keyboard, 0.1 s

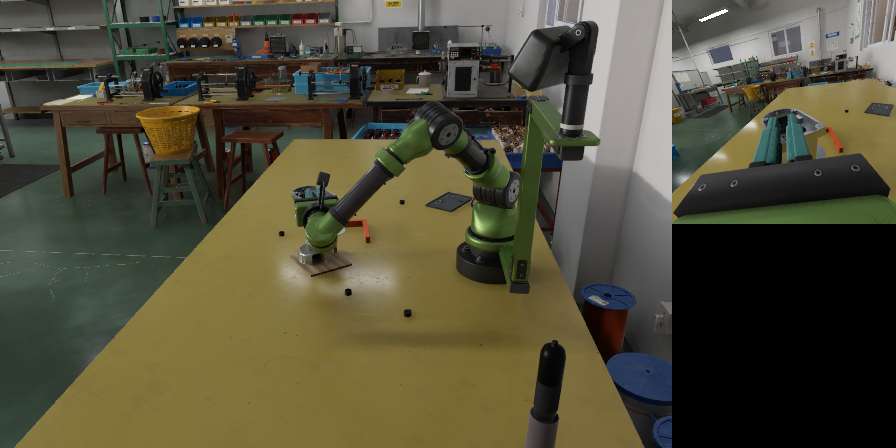R -68 432 1193, -10 -3 99, 99 -2 10, 13. Camera 648, -1 39 92, 100 4 0

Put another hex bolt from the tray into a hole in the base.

> d2 r3 w2 e1 z23
